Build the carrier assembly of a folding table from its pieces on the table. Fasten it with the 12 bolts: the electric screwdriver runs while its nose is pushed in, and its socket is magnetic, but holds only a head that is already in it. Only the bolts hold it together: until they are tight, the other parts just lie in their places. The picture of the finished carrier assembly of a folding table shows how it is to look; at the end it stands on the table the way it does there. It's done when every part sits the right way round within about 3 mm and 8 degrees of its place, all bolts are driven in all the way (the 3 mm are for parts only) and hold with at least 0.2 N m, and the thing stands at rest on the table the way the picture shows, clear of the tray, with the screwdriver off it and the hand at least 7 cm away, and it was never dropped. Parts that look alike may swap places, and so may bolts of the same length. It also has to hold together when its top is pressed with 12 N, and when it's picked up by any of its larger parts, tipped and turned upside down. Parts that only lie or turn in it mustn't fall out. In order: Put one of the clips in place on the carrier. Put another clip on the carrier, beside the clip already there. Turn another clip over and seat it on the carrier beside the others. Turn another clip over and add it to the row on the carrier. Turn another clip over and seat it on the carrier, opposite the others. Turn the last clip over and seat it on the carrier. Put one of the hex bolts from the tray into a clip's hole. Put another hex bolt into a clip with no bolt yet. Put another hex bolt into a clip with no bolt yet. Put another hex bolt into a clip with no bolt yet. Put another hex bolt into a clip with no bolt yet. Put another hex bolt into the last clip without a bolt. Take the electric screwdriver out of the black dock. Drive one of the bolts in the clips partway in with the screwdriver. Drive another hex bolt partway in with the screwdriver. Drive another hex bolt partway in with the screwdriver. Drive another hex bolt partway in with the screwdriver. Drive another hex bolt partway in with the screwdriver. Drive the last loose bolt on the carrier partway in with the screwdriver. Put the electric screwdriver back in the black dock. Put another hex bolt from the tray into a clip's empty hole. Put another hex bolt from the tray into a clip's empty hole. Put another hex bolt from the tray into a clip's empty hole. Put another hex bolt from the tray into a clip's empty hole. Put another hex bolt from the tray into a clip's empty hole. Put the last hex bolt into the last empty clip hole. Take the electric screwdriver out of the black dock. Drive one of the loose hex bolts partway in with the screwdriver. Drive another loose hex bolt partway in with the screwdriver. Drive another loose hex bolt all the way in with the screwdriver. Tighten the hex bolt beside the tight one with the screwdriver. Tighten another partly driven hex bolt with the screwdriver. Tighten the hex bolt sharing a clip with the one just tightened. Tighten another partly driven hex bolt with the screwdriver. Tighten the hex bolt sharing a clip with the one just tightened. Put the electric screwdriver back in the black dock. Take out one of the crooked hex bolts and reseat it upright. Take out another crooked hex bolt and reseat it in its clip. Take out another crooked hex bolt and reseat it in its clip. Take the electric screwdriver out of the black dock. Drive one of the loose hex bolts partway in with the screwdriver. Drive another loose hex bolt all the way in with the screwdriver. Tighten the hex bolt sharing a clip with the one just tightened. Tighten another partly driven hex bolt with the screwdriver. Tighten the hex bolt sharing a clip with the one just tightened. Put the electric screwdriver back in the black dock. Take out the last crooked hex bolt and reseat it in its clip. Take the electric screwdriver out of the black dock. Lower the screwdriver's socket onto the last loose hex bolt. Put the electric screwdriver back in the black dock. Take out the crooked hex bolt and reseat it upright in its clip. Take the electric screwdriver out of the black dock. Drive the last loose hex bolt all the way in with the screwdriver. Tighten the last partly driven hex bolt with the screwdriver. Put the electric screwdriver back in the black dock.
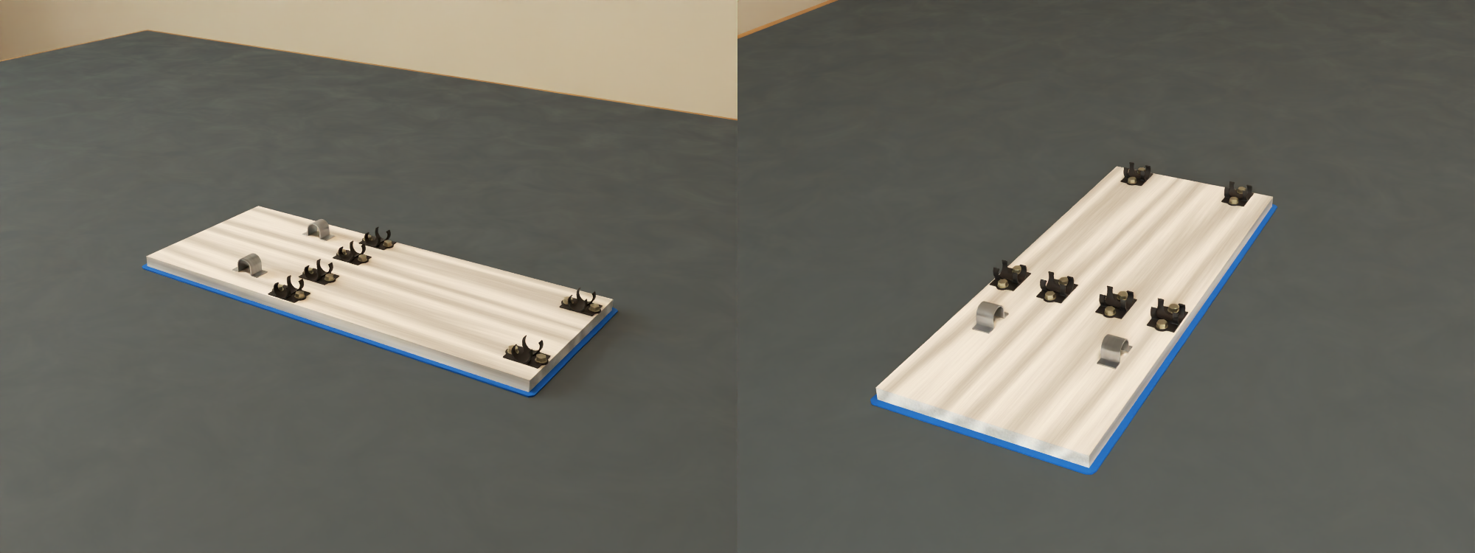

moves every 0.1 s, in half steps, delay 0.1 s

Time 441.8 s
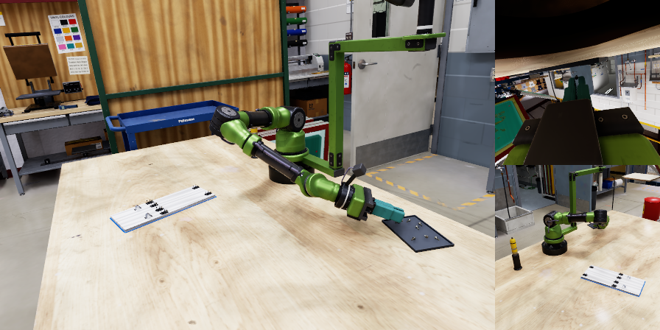C520 R584608438591535477525500597006e478544490

R411496510504486519500
R396498513505482524500
R390500515504480526500
R390500518504480526500
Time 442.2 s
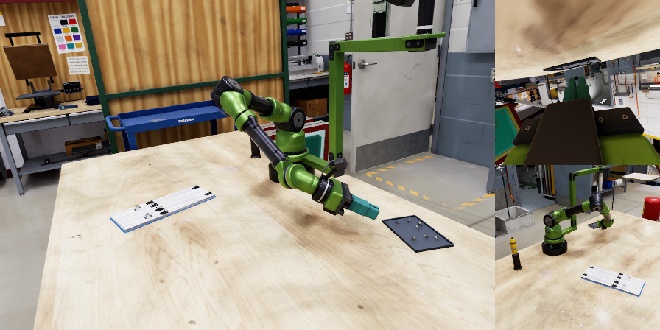C520 R565607441586549487514501599006e483525497

R389500521502480526500
R392500524502480526500e507464527
R396500526502478526500
R398500529500478527500
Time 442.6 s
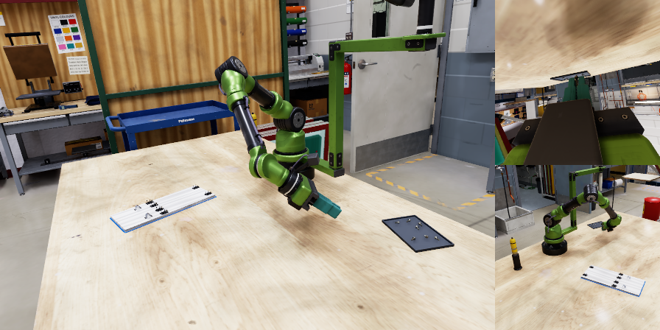C520 R542607445576565500500501600006e485517503

R399502531498480528500
R400502535498480528500
R404502538497480527500
R407502542494480526500
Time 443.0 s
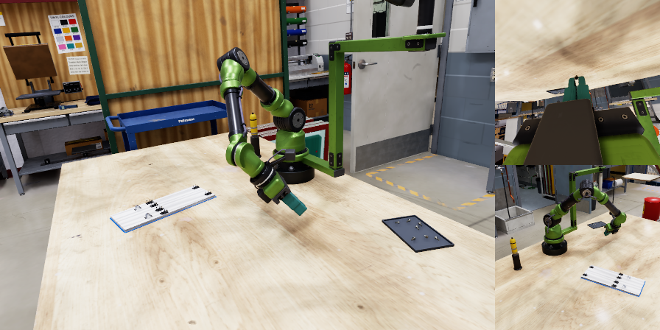C520 R521607452561579509485500599006e487511508

R409502548494478526500
R414502552494478526500
R418502554493480525500
R421502557492482526500
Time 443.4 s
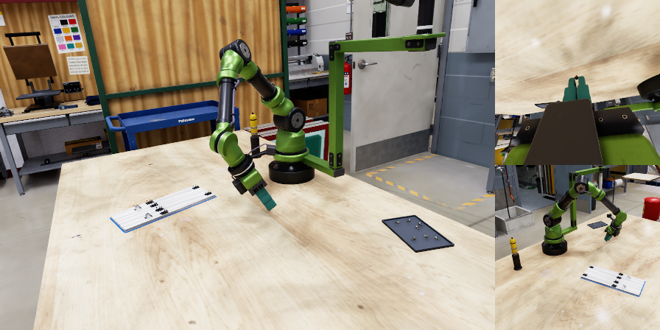C520 R502607463543589512471501596006e490505515

R424500562492480526500
R426500566490480524500e518472549
R429502569490480524500
R431502572488482524500
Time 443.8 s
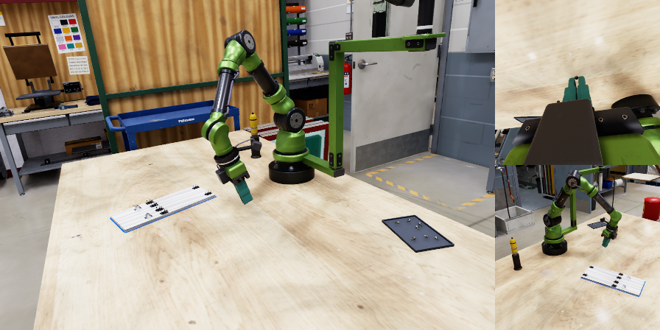C520 R485607476525596510457501590006e494499525

R434502572488482524500
R435500574488480524500
R436500576486480522500
R443500571487484519500
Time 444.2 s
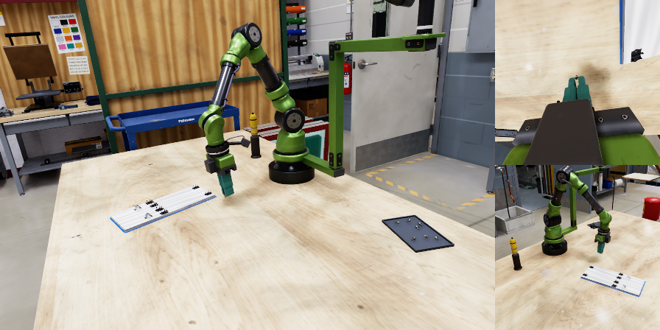C520 R471607492506600503444501583006e500493535

R452500560489486515500
R464504543492490513500
R480512524496494508500
R491516509
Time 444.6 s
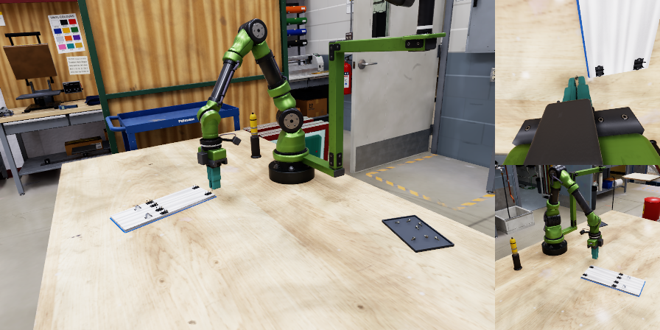C520 R462608503496600495437501577006e502492540

R497516502
R500510500
R500504500
hold
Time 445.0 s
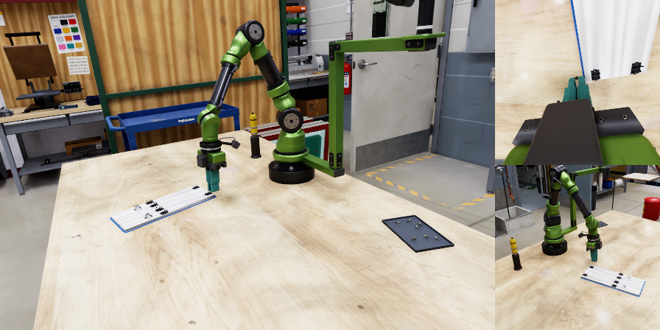C520 R461611504495600495436501577006e500493540

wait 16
R500500503
R499502508
R497502520
R495502531
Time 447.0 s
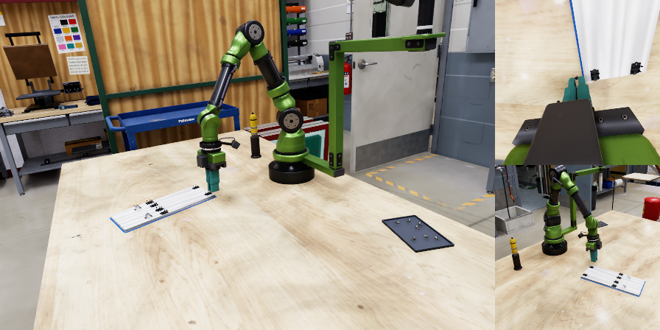C520 R461611505495600495436501577006e500493540

R495504538
R495504538
R495502531
R496502522
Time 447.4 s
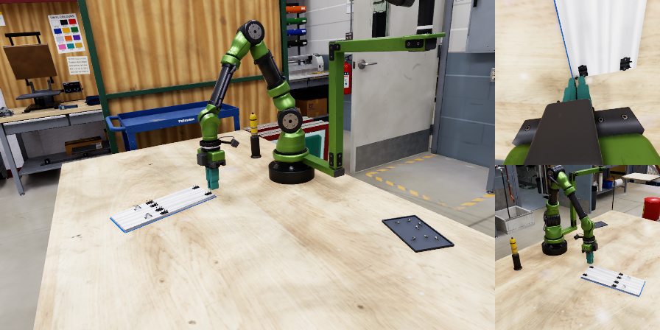C520 R460612513495600495436501577006e501492543

R498506511
R500508503
R500510500
R500510500
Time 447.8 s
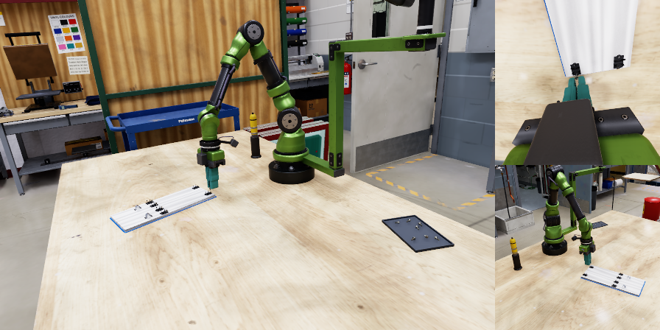C520 R459613515495600495436501577006e500493543

R500508500
R500504500
R500502500
hold
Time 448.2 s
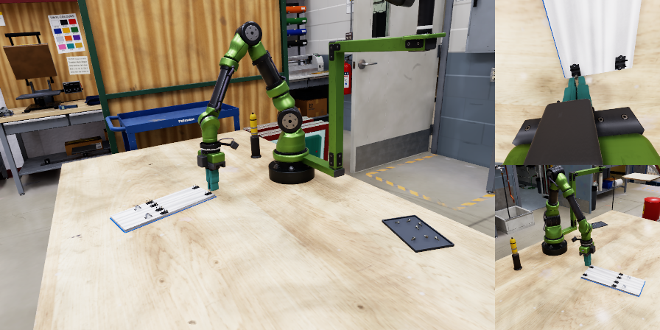C520 R459614515495600495436501577006e499493543

hold
hold
Re505498489
hold
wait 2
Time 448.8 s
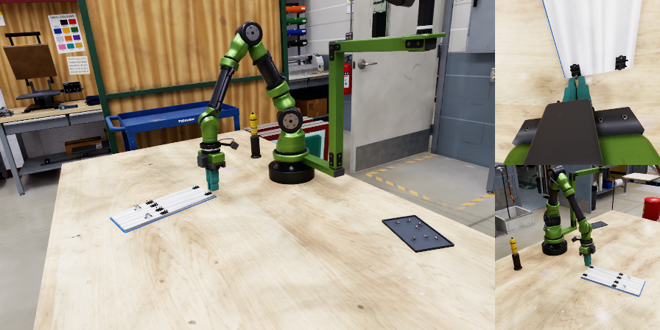C520 R459614515495600495436501577006e499493542

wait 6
R500502500
R500504500
R500506500
hold
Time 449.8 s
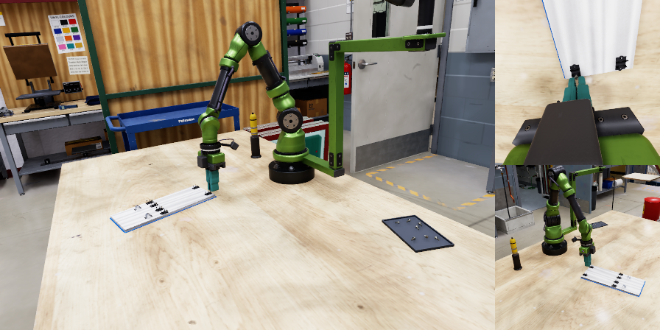C520 R459615515495600495436501577006e499493542

R500502500
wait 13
R500500500500502500500
R500502500
R500504500
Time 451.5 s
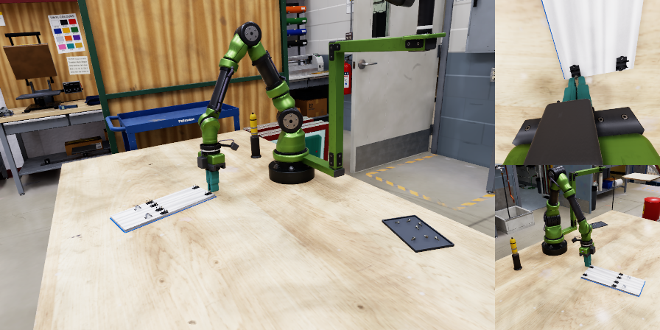C520 R459615515495600495437501578006e499494541

R500506500
hold
R500504500
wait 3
Re500500490
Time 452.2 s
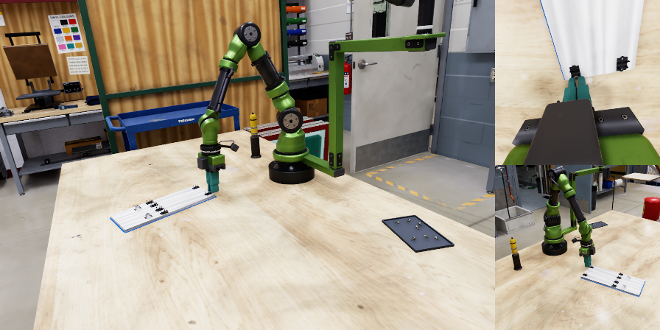C520 R459616515495600495437501578006e498494541

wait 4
R500502500
R500502500500500500514
R500502500500500500507
hold
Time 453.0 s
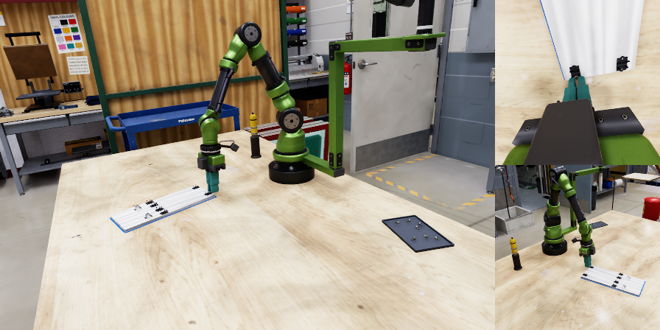C520 R459616515495600495437501578006e498494540

hold
hold
hold
R500498500
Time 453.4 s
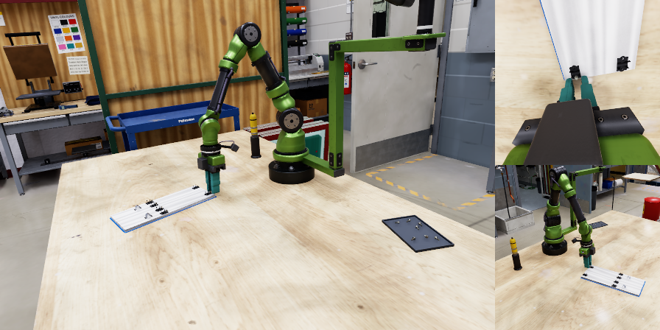C520 R459616515495600495437501578013e498494540

R500496500
R501494502
R501490502
R501484502
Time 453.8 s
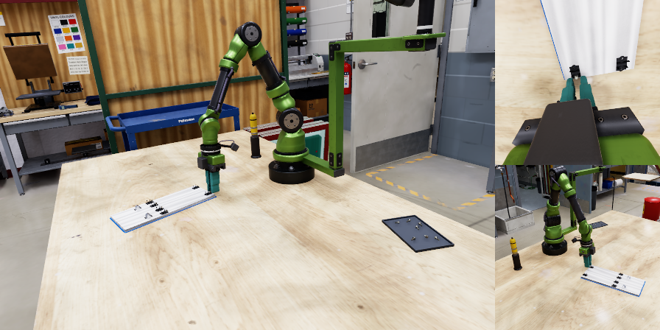C520 R459615515495600495437501578013e500493541

R500484500
R500490500
hold
hold
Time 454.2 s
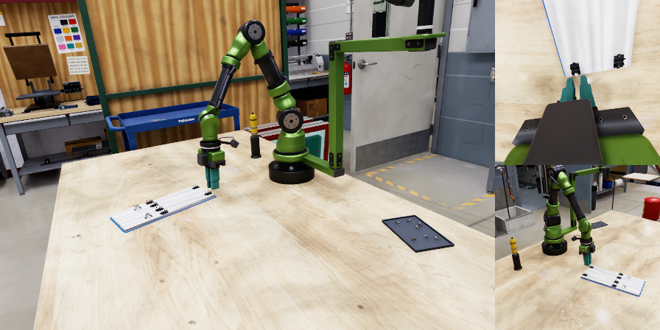C520 R459613515495600495437501578013e502492541

hold
hold
Re503500490
hold
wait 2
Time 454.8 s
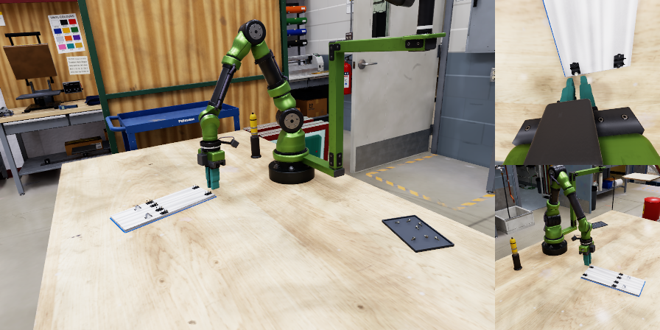C520 R459613515495600495437501578013e502492540

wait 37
R500496500
R500490500
R500480500
R500470500
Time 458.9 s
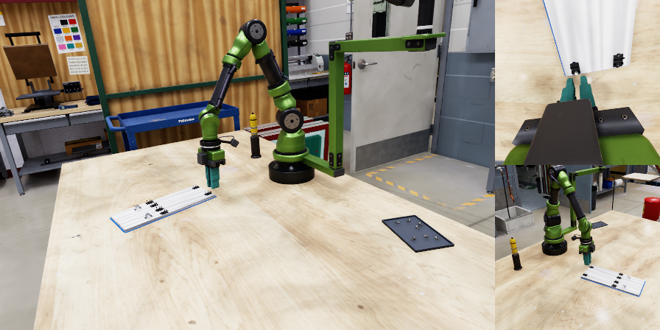C520 R459611515495600495437501578013e504491540

R500468500
R502476499
R502488499
R500496500
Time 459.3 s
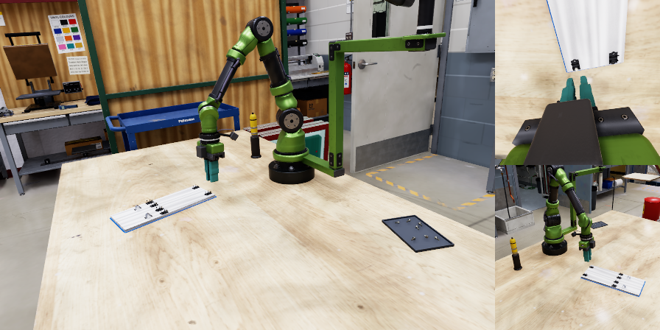C520 R460606515495600495437501578013e509490541

hold
hold
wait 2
R501502492497502500500
R502504476494504499500
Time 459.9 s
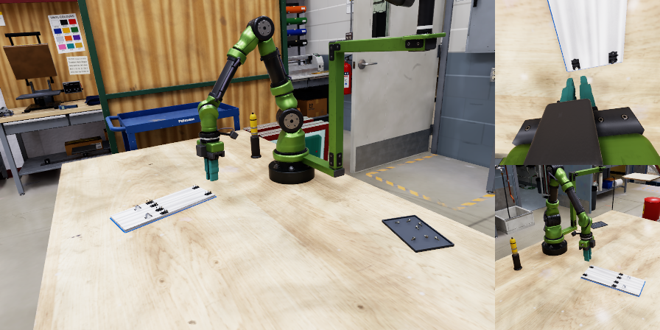C520 R460605515495600494437501578013e509490541

R504506458490508500500
R506508436486514501500
R511508416480520500500
R519508397476524498500
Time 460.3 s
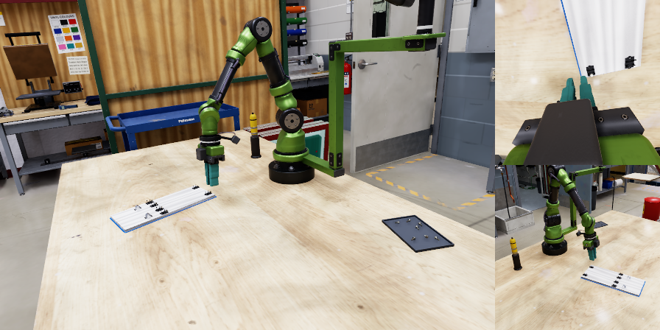C520 R461607502494599485445510583013e506491539

R528510381472530496500
R538508369469534491500
R552506361467540485500
R566504359466546480500
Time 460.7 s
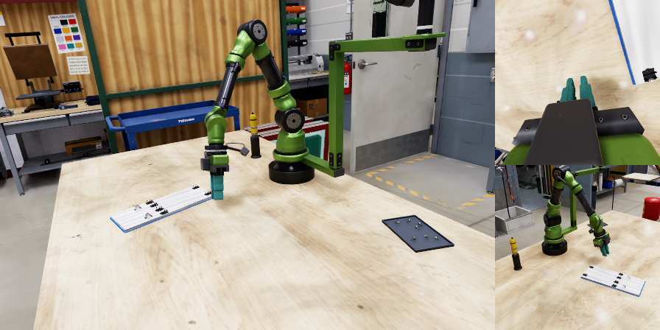C520 R469609475495594465469531590013e501493533

R580500358466550473500
R595498362468552466500
R608496370471554464500
R622496382475556459500e482528444
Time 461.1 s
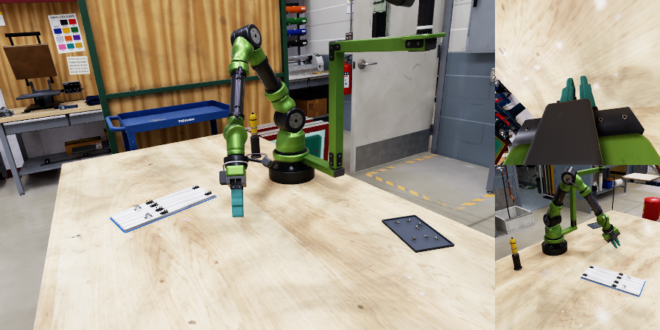C520 R489609446498585447513553584013e497498522

R635496397478556456500
R648494411483554456500
R657494431487550455500
R664492450491546457500
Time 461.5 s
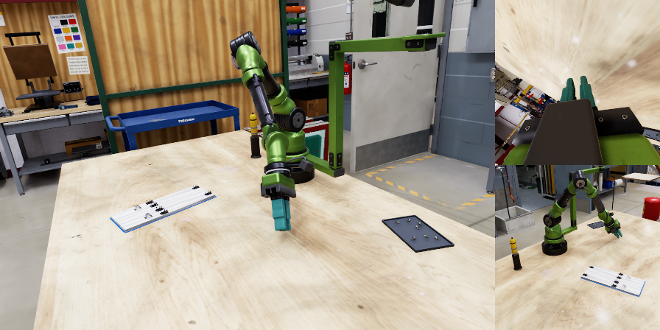C520 R519608427501578437560550563013e497504508

R667492471493542460500e526534430
R665494489496538461500e531536433
R658494507500536463500e539534437
R648494524504534468500e546532444
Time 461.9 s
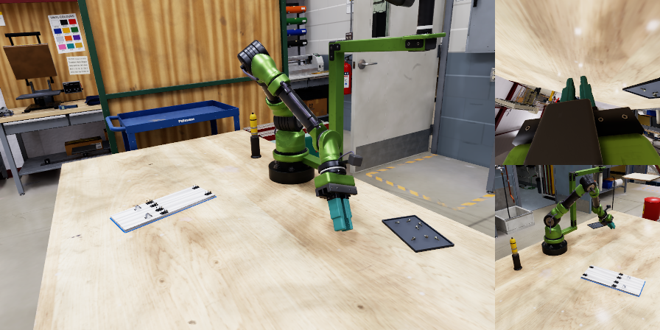C520 R554607424504576435587530540013e504511494

R634496539506532471500e548530450
R618498548507528473500e550528459
R604498551508524477500e547524466
R588498550509520481500e543522471
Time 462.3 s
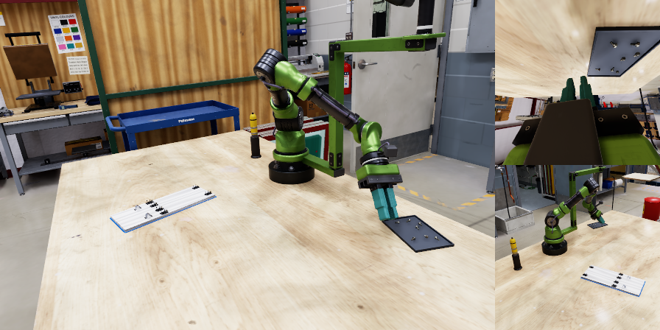C520 R580606433505579439597510521013e515517485

R571498547508516487500e538520477
R556498543507514490500e532516482
R543498536506510491500e525512487
R528498524504506495500
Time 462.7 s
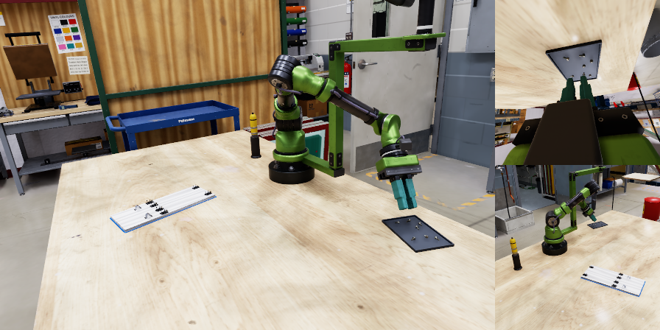C520 R593606443506581442599501511013e522521481

R515500514e509506496
R505500504502502499500
hold
hold
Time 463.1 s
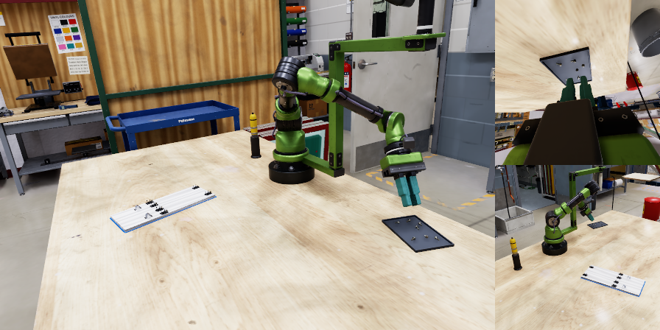C520 R595606444506582443600500509013e524521480

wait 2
R500504500
R500510500
R500516500
R498520501
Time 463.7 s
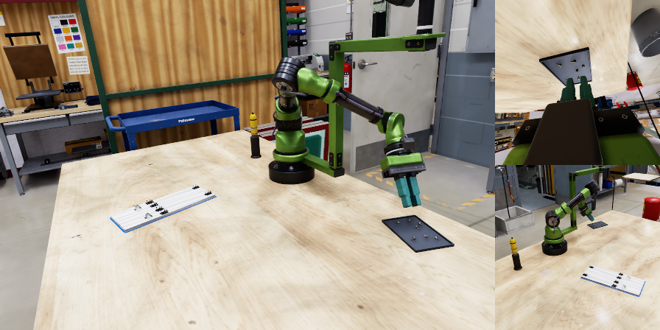C520 R595607444506582443600500509013e524522479

R498522501
R500522500
R500518500
R500512500
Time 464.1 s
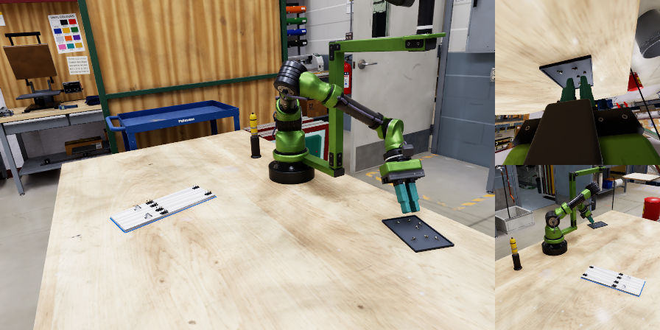C520 R595611444506582443600500509013e525525478

hold
hold
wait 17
R500500497
R501502492
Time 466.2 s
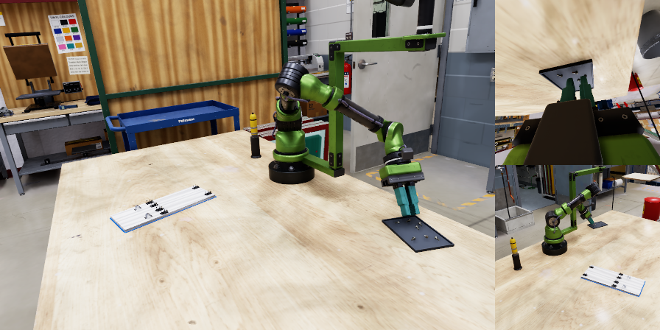C520 R595612444506582443600500509013e525525478

R502502482
R503502473
R504504468
R504504468
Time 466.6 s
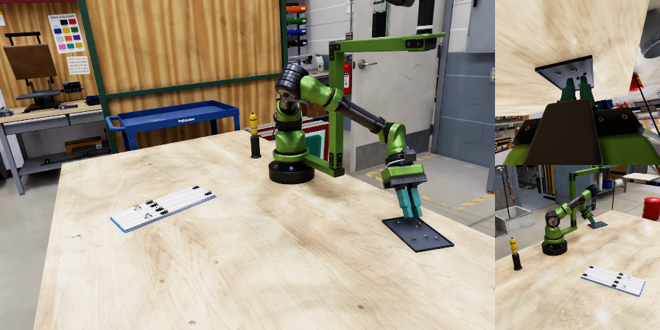C520 R595613440505582443600500509013e525527477

R503502473
R503502480
R502506489
R501508494
